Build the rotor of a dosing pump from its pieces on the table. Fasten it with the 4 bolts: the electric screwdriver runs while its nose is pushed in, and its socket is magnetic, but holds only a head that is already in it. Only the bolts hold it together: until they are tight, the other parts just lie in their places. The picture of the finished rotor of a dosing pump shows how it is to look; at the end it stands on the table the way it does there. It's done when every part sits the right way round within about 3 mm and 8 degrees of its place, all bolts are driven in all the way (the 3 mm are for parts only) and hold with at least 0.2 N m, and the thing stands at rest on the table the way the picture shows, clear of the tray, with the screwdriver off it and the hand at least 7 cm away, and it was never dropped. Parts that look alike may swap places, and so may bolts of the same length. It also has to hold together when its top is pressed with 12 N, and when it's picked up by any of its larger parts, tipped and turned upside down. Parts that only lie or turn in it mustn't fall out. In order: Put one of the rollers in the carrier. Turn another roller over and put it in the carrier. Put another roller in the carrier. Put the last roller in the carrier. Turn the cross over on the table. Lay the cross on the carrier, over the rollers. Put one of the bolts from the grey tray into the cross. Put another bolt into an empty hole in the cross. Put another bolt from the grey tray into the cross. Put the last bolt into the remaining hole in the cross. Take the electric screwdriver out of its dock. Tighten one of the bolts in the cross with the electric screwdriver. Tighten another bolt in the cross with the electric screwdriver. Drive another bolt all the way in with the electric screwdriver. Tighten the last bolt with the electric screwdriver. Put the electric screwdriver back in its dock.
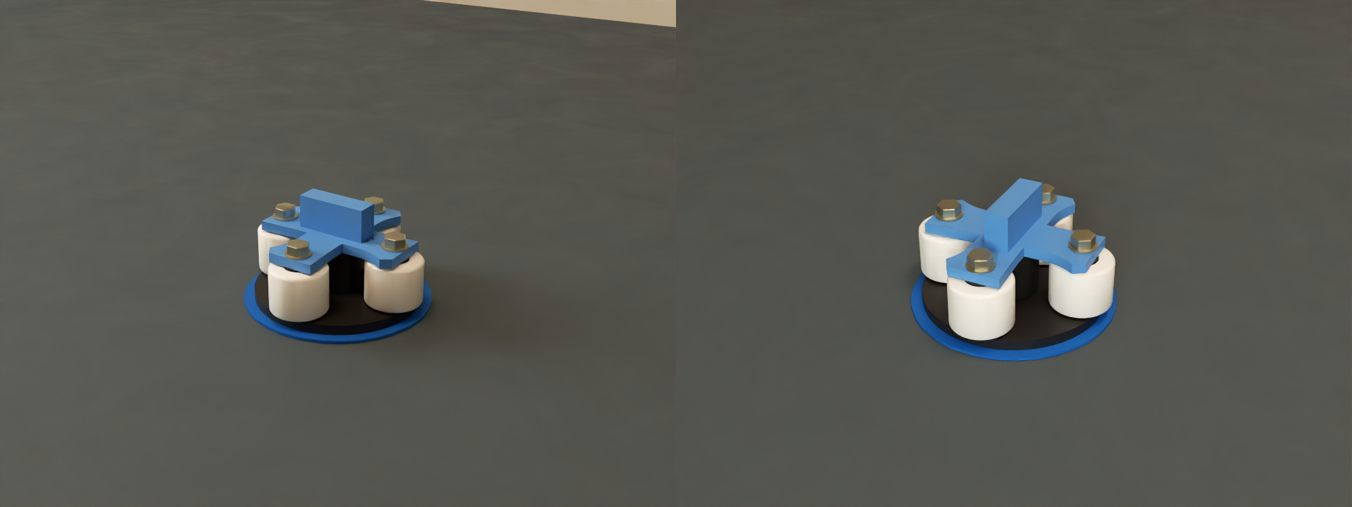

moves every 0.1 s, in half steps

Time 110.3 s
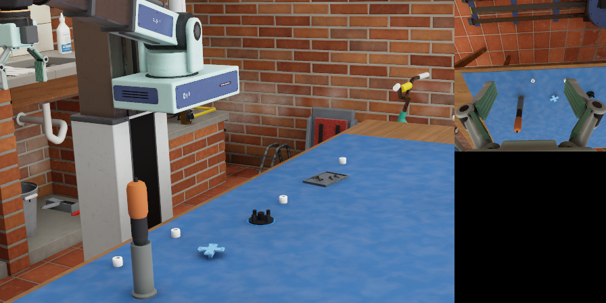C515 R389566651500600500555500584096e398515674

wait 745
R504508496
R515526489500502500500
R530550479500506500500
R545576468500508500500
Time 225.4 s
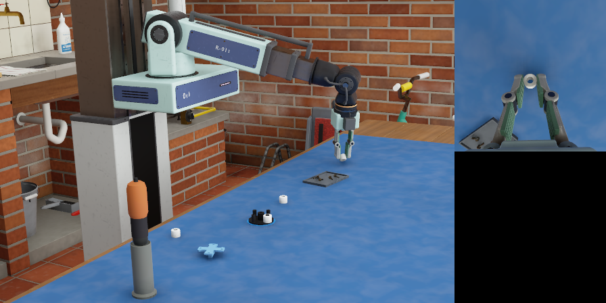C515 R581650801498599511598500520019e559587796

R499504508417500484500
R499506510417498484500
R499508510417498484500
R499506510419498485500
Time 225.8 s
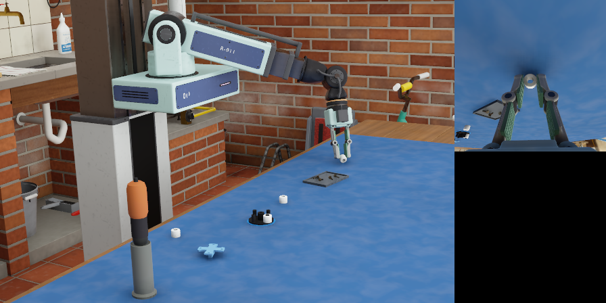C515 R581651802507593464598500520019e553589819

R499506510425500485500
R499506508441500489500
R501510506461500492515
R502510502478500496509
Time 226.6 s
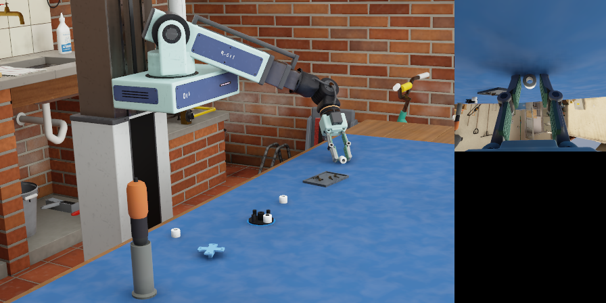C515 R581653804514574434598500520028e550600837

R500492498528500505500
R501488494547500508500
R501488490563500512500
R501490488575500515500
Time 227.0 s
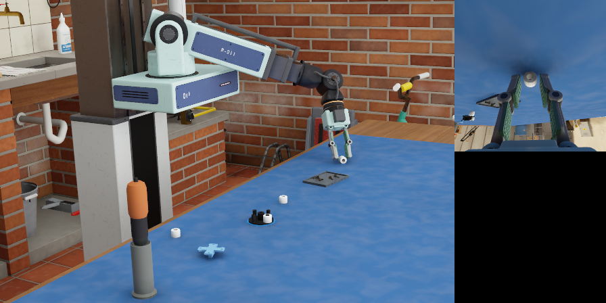C515 R581652802509590457598500520028e551593828

R503492488581500515500
R503494490583500514500
R503496490585500514500
R503496492585500514500
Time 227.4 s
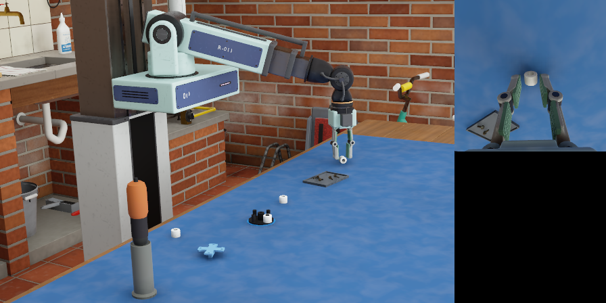C515 R581651801499600503598500520028e556586806

R505498492585500514500
R505500492585500514500
R503502492585500514500
R503504492583500514500
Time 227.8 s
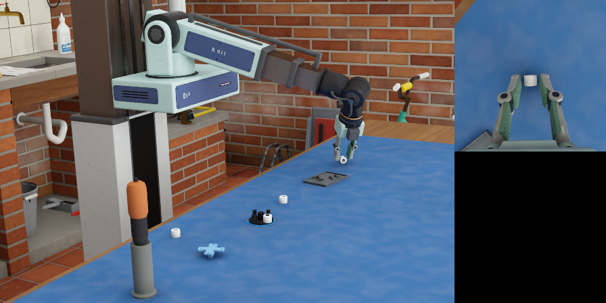C515 R582651799491586550598499520028e563592782

R503504490583500514500
R503504490573500513500
R501502490561500512500
R501502494539500508500
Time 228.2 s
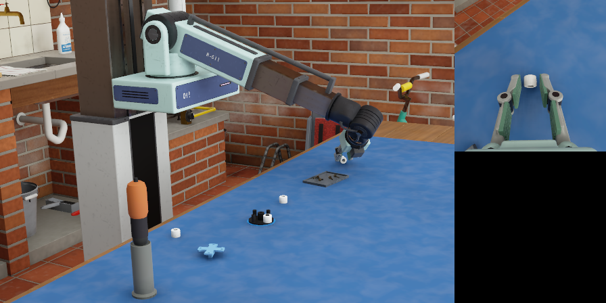C515 R582651798485558580598499519028e569607764

hold
hold
R500500502502498500500
hold
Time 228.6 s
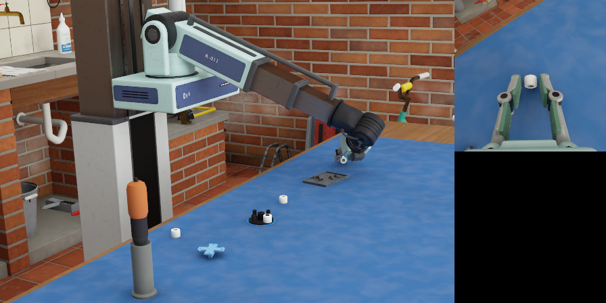C515 R582652798484554583598499520028e570611761

R500500500
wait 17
R500502502
R499508506
R499514510500502500480
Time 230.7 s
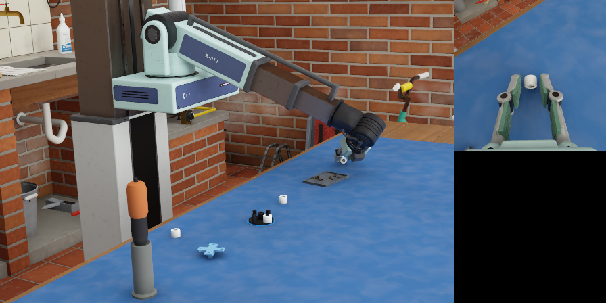C515 R582652798484554583598499520028e570611761

R499514508
hold
R500504502
hold
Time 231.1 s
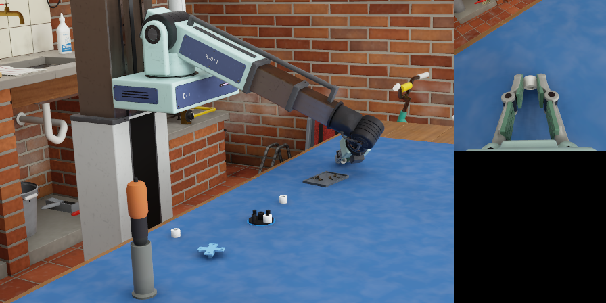C515 R582653799484553583598499519019e570613762

hold
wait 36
R500498500
R498478500
R496454496498500502500
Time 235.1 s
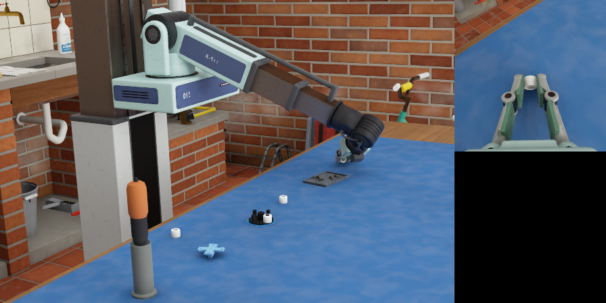C515 R582652799484554583598499519019e570612762

R488442481493502505500
R477446462487506509500
R462466434477512514500
R450484411468516517500
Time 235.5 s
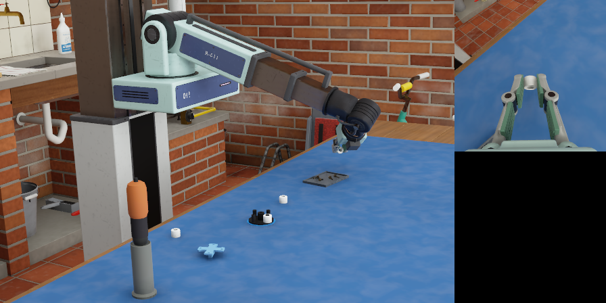C515 R578644792485560578599506515019e566602759

R441496392462518523500
R436500384458518524500
R437500380456518524500
R437502378456520524500
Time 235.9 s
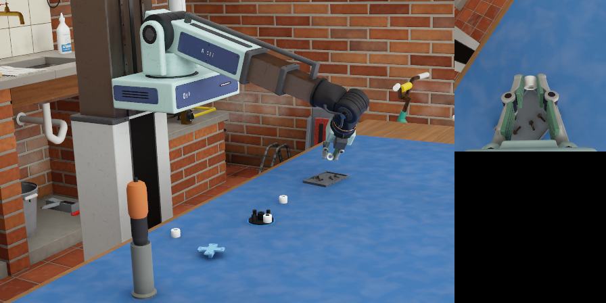C515 R568643772484575564598520500019e558594750

R437502378455520526500
R435502378455520526500
R433502375455518526500
R433502373455520526500
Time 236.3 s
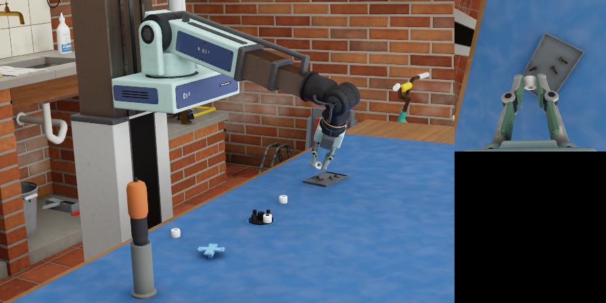C515 R557644751479587546593531482019e551588741

R433502373455520526500
R433502373453520526500
R433500373453518526500
R431500375453518526500
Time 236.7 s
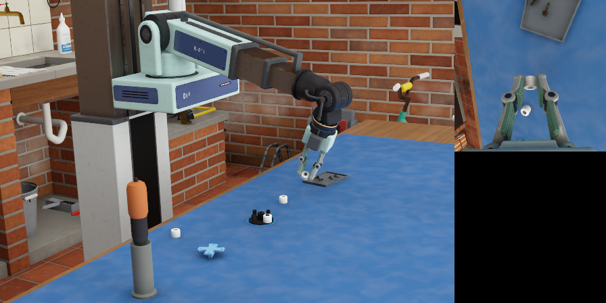C515 R546644729471592525585537463019e545585733

R433500377455520526500
R433500379455520526500
R435498378455520526500
R435496378455518526500
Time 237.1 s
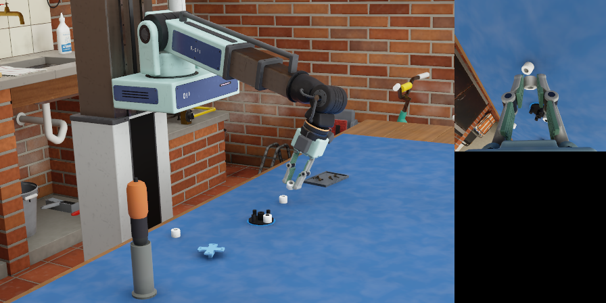C515 R535643709460591506574536444019e542585725

R437496378456518524500
R436496382456518524500
R445500397462516521500
R455504416468514517500
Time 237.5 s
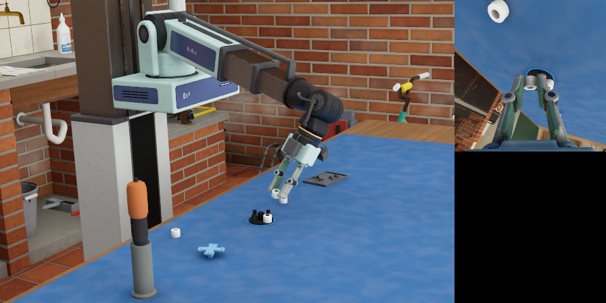C515 R525643689449585490563530429019e539588715

R471518443479508512500
R481528466487504509500
R491526485
R497516494
